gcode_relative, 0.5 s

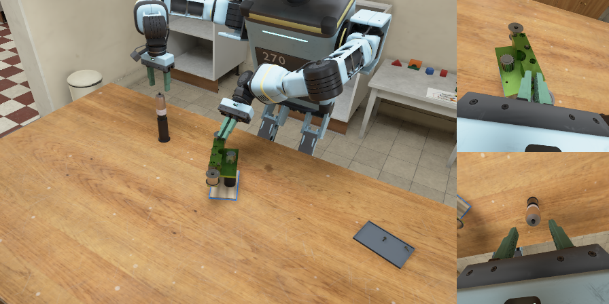R 443 -338 240, 1 -1 -100, 1 -100 1, 59. L 480 -41 158, 83 1 -56, 0 -100 -1, 8. Base. Camera 1325 487 861, -68 -41 -61, -53 85 3

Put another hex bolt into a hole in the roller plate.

T2 G91 G1 X0.7 Y-0.4 Z-3.1 A0.0 B-3.2 C0.0 S0.2
